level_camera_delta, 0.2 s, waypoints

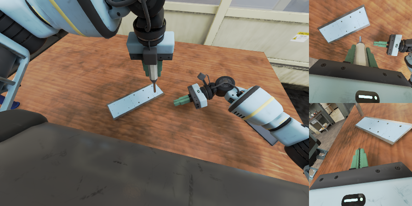R 104 419 261, -91 39 -14, -7 21 98, 2. L -4 244 275, 4 99 13, 100 -3 -6, 30. Base. Camera 1245, 0 85 53, 100 0 0

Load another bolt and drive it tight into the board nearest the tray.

R455503506514494514498 L508499487490500503485 B500500500
